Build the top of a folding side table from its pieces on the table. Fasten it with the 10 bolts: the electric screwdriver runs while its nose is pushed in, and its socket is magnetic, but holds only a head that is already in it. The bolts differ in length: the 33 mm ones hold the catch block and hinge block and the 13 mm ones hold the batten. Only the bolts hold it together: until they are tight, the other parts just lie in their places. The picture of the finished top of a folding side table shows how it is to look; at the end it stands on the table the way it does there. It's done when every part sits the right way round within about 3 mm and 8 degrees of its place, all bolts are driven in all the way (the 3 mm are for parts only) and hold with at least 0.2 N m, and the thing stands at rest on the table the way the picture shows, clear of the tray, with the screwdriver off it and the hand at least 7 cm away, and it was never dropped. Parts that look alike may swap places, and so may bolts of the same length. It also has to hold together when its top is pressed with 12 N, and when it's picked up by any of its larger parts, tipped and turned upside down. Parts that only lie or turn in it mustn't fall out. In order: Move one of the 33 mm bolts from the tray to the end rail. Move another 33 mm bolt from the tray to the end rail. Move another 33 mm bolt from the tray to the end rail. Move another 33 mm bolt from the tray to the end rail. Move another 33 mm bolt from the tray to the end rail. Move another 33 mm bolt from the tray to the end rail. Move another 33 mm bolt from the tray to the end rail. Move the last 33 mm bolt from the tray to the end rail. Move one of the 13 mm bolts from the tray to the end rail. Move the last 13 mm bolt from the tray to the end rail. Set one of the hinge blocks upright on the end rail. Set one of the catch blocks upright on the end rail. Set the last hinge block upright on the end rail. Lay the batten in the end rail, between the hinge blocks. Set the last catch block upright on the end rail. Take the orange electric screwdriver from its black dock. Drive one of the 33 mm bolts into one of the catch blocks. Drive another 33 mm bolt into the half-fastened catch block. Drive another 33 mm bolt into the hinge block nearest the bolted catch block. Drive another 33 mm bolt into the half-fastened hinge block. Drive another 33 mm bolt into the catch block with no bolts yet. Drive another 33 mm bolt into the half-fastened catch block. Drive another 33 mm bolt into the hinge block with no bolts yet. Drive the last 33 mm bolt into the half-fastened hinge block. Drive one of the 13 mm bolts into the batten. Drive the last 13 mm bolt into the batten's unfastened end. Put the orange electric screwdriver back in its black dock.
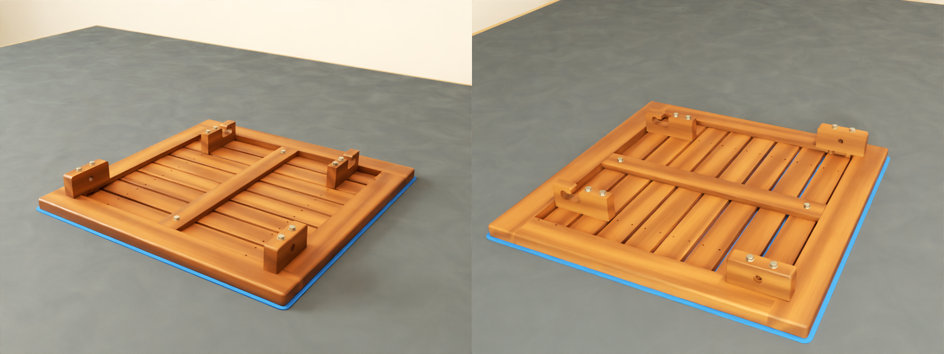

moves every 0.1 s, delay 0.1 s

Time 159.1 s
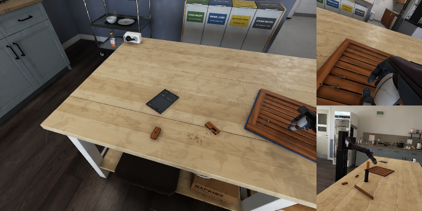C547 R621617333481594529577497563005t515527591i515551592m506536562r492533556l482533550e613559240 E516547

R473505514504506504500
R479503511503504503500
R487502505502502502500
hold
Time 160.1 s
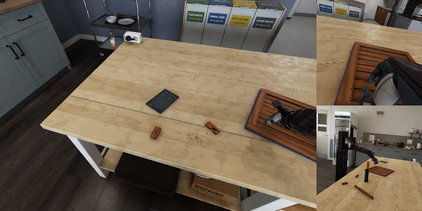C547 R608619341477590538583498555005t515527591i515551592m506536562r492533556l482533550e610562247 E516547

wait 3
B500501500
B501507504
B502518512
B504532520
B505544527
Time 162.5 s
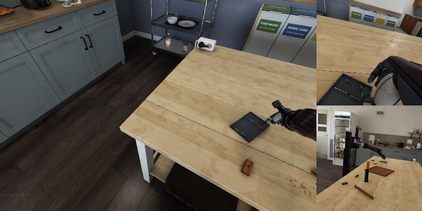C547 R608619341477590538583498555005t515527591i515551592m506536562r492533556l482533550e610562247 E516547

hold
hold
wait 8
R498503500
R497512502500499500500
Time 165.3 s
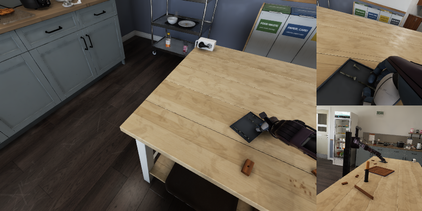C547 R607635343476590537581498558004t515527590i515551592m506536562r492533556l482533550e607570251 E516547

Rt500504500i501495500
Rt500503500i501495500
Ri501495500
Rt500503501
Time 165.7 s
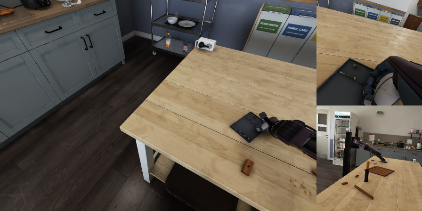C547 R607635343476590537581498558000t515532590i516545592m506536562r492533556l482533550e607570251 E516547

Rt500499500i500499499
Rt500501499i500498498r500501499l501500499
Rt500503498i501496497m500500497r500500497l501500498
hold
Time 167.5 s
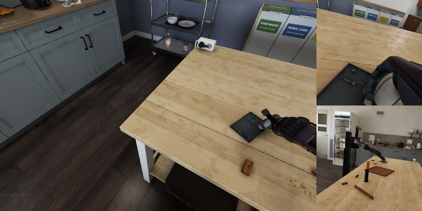C547 R606630343476590537581498558000t515532590i516543591m506538554r492535548l482535544e608567250 E516547

R506469498496495497500
R510478496493490493500i501497498
R514488496491488491500
R514495496491487491500
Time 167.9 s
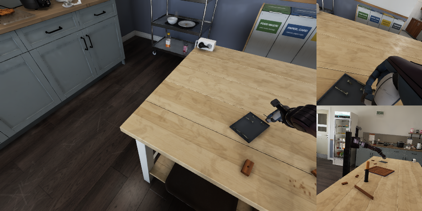C547 R610618342479593530577497564000t515532590i516543591m506538554r492536548l482535543e610561249 E516547

R513499496492488492500
R512500497493489492500
R509501497494491494500
R506500498495493495500
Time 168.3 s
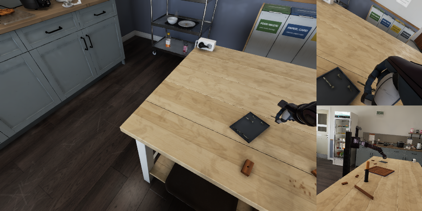C547 R616618340486598515564497577000t515532590i517543591m506538554r492536548l482535543e610558250 E516547

R504500498497496497500
hold
hold
hold
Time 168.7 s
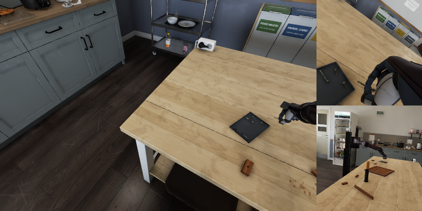C547 R618618339490599510558498581000t515532590i517543591m506538554r492536548l482535543e609557250 E516547

hold
hold
Ri500497499
hold
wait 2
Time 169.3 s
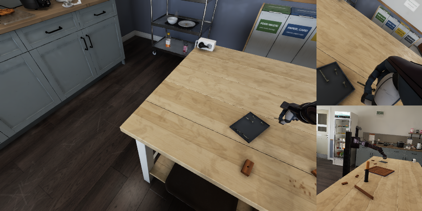C547 R618618339490599510558498581000t515532590i516543592m506538554r492536548l482535543e609557250 E516547

B501496497
B502487492
B503475485
B504465479
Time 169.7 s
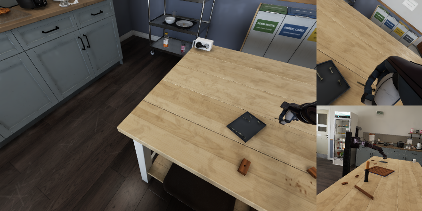C547 R619618339490599510558498581000t515532590i516543592m506538554r492536548l482535543e609557251 E516547

B506457474
B507450470
B507445467
B506443465
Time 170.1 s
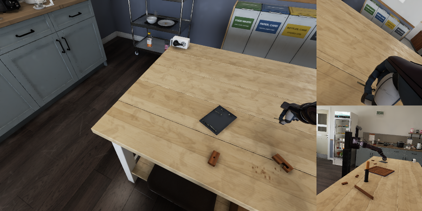C547 R619618339490599509558498581000t515532590i516543592m506538554r492536548l482535543e610557250 E516547

B506444465
B506446466
B506449469
B506456474
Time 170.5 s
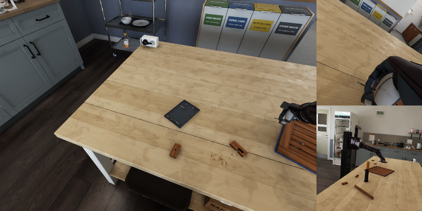C547 R618618339490599510558498581000t515532590i516543592m506538554r492536548l482535543e606557252 E516547

B505465479
B503475484
R496498500500500499500 B502486491
Rt501504497
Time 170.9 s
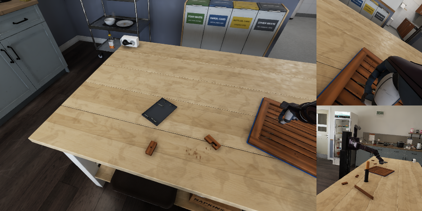C547 R618618339490599510558498581000t515532590i516543592m506538554r492536548l482535543e608557251 E516547

R498499500
hold
Rt501504498
hold
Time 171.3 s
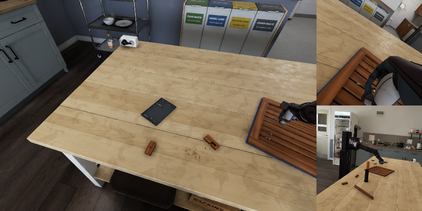C547 R618618339490599510558498581000t515532590i516543592m506538554r492536548l482535543e610557250 E516547

hold
hold
hold
hold
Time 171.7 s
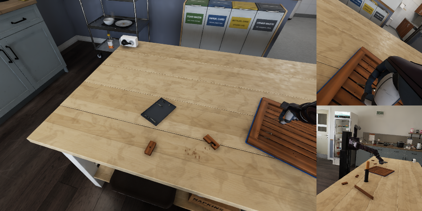C547 R618618339490599510558498581000t515532590i516543592m506538554r492536548l482535543e609557250 E516547

hold
hold
Ri501497497
hold
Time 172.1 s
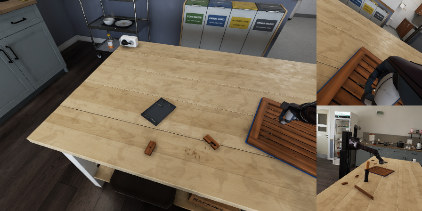C547 R618618339490599510558498581000t515533589i516543592m506538554r492536548l482535543e609557250 E516547

hold
Ri500496498
hold
R499507500
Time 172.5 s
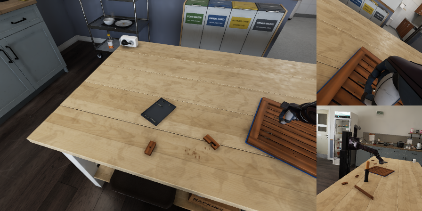C547 R618618339490599510558498581000t515533589i516543592m506538554r492536548l482535543e609557251 E516547

R500516500
R500522500
R500524500
R500521500
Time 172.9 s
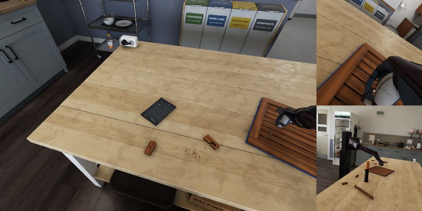C547 R619625339490599509558498581000t515533590i516543592m506538554r492536548l482535543e609560252 E516547

R500516500
R499510500
R499506499
R499504499
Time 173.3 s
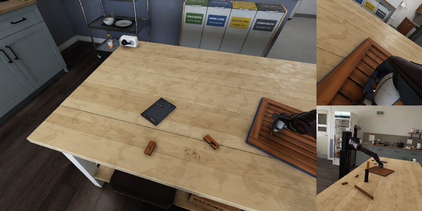C547 R619632340490599510558498581000t515533590i516543592m506538554r492536548l482535543e607564253 E516547

R499504499
hold
R499501500t501503499i501497498
Rt500501499i500499499
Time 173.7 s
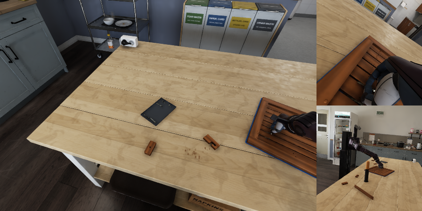C547 R619634339490599510558498581000t515533590i516543592m506538554r492536548l482535543e607565254 E516547

R499500499t500499500i500501500
R497500501t500497500i499503500
R495500503t500497500
R495500505t500498500i499505500m500500501r500500501l500500501
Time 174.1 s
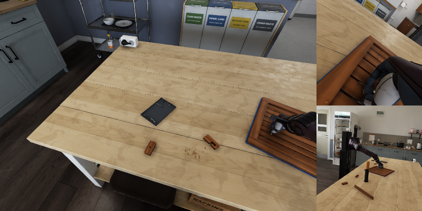C547 R618634340490599510558498581000t515531590i516545592m506538554r492536548l482535543e607565254 E516547

R497499505
Rt500501501i500502500m500499504r500500501l500498502
R499499500m500499506r500500502l500499502
R497499496m500499506r500498503
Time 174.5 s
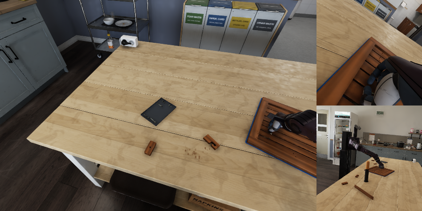C547 R618634342490599509558498581000t515530590i515549592m506537557r492535549l482533545e606566256 E516547

R494499493r500498503l500500501
R495499494r500499503l500500501
R497499497m500500501r500499502l500500501
Rr500500502l501500501
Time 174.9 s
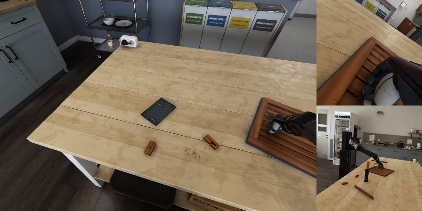C547 R616634340490599510558498581000t515531590i515549592m506536561r492534553l481533547e607565254 E516547

Rl501500501
Rr500500501l500500501
Rr500500501l500500501
Rl500500501
Rl501499502
hold
Rl500500501
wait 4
Rt499497500i499503500
R500497500
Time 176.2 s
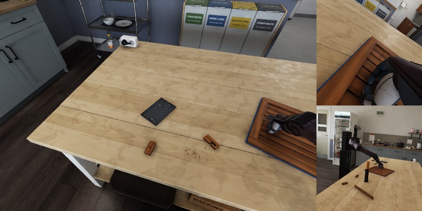C547 R616634340490599510558498581000t515531591i515549592m506536562r492533555l482533550e607565254 E516547

R500494501t500497500
R500488501i500501500
R500483500e503489498
R499474500501501500500
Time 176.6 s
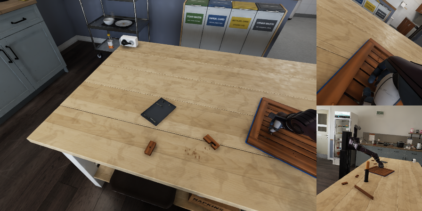C547 R617630340490599510558498581004t515527591i515552592m506536562r492533555l482533550e607563253 E516547

R496469501501502501500
R490473506504506504500
R484482510507511507500
R480492511509513509500
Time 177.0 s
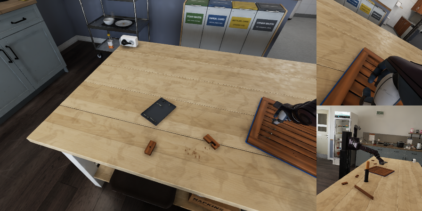C547 R614619342487598515564497577004t515527591i515552592m506536562r492533555l482533550e608559252 E516547

R479498511509513509500
R481501510509512508500
R484502508508511507500
R487502506506509506500
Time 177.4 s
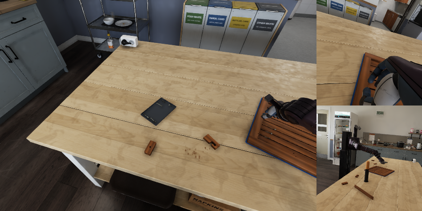C547 R606619347479593531577496563004t515527591i515552592m506536562r492533555l482533550e607562254 E516547

R490502505504507504500
R493501502502503502500
R497500500501501501500
hold
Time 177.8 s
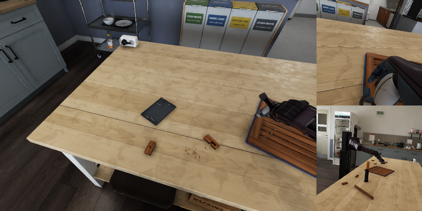C547 R602619349477590537582498557004t515527591i515552592m506536562r492533555l482533550e606564255 E516547

hold
R499499500
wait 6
B500501500
B499507504
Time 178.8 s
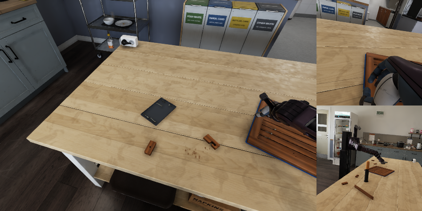C547 R603619349477590537583498556004t515527591i515552592m506536562r492533555l482533550e606564255 E516547

B497518511
B495531519
B493542526
B491552531
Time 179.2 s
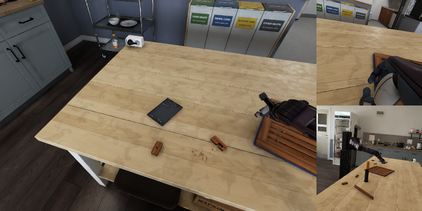C547 R602620350476590537582498557004t515527591i515552592m506536562r492533555l482533550e605564256 E516547

B489558535
B488561537
B488562538
B489559536
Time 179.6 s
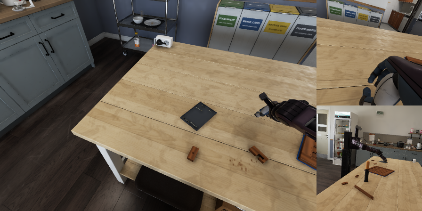C547 R602619349477590537582498557004t515527591i515552592m506536562r492533555l482533550e606564255 E516547

B490554533
B492547528
B494537522
B496524515
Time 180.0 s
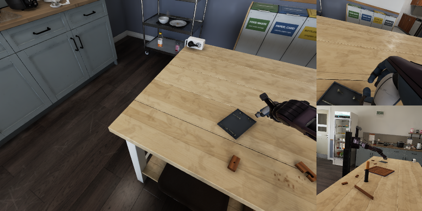C547 R603619349477590537583498556004t515527591i515552592m506536562r492533555l482533550e605564256 E516547

B498511508
hold
hold
hold
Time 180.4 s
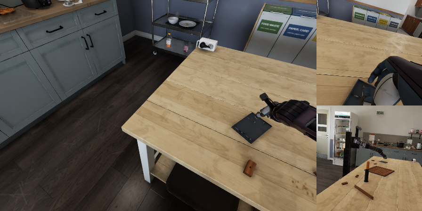C547 R603619349477590537583498556004t515527591i515552592m506536562r492533555l482533550e607564255 E516547

hold
hold
hold
hold
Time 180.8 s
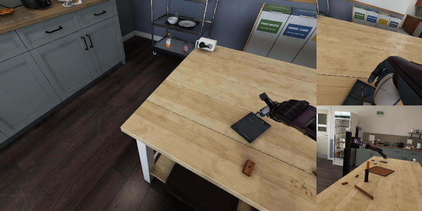C547 R603619349477590537583498556004t515527591i515552592m506536562r492533555l482533550e606564255 E516547

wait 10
R498506500
R498516502
R497522503
R497524504
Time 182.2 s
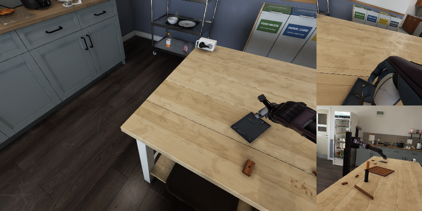C547 R602623350477590537582498556004t515527591i515552592m506536562r492533555l482533550e606566256 E516547

R497521503
R498515501
R498510500
R499507500
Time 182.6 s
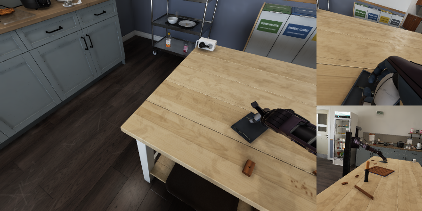C547 R602632351477590537582498557004t515527591i515552592m506536562r492533555l482533550e603571258 E516547

R499505500
R499503499
R499502499
R499502500
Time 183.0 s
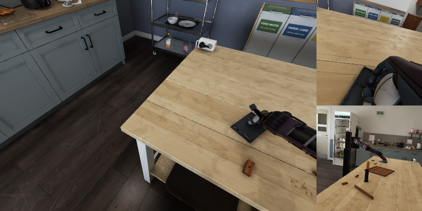C547 R601634351477590537582498557004t515527591i515552592m506536562r492533555l482533550e602573259 E516547

hold
R499501499
Rt499502500i500497500
Rt500505500i501495500
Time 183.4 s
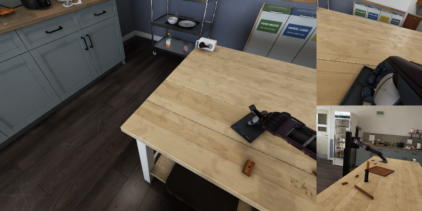C547 R602635351477590537582498557004t515528590i515552592m506536562r492533555l482533550e602573259 E516547

hold
Ri501495500
Rt499502501i500495500
Rt499502501
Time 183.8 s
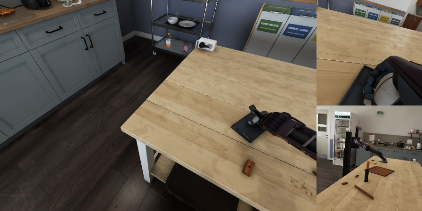C547 R602635351477590537582498557000t515532590i516545592m506536562r492533555l482533550e602573259 E516547

Rt499503500
Rt500500499i501498499
Rt500502498i501496497m500500498r500500498l500500498
Rm500500497l501500498
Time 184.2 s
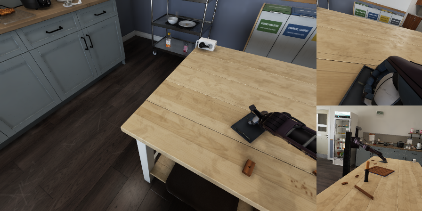C547 R602635351477590537583498556000t515533590i516543592m506536561r492533555l482533549e602573259 E516547

R499500500t500504498i501496497r500500497l501500498
Ri501496498m500500497l501500498
R499499500r500500498l500500498
R499497500i500496498m500500497r500500498l500500498
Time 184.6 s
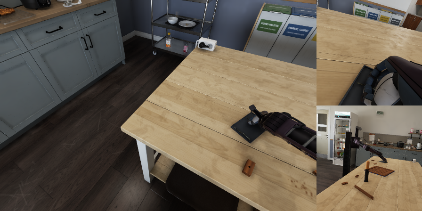C547 R602635351477590537582498556000t515533590i517543591m506536558r492533552l483533547e602573259 E516547

R499495500r500500498l500500498
R499492500m500500498r500501498l500501498
R499489500m500501498
R499483500e504489499
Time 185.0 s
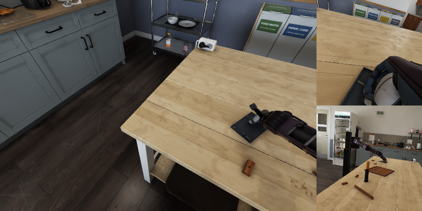C547 R602633351477590537582498557000t515533590i516543592m506536555r492534550l482534544e603572259 E516547

R500476500r500501499
R503468498499498499500
R508465497497496497500
R516473495495492494500r500501499l500501500
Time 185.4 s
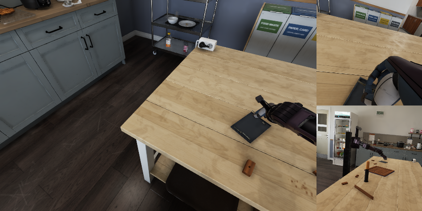C547 R603622351477590536581497558000t515533590i516543592m506537554r492535549l482534544e605567257 E516547

R524484494492488492500
R527493493491486492500
R527498493491487492500
R523500494492488492500e500492502
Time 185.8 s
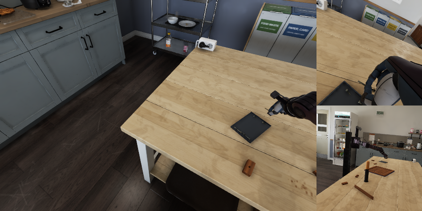C547 R613616348482596522570497571000t515533590i516543592m506537554r492536548l482535544e607561256 E516547

R519502495493490492500
R515501496495492494500
R510501496497495496500
R505501497499497498500
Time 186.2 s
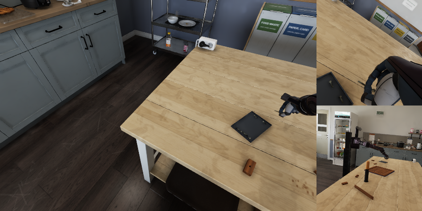C547 R622616346489599511559498580000t515533590i516543592m506537554r492536548l482535544e606557257 E516547

R501500499
hold
hold
Rt501504498
hold
